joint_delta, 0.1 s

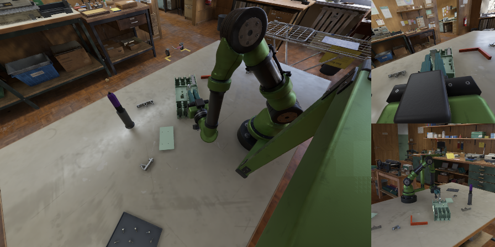R joints -37 40 21 139 -148 134 126, 327 110 146, 87 -49 5, -49 -87 -1, 13. Camera 31 449 536, 41 -41 -81, -71 -71 0

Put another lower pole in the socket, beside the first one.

R501502482497494487508500
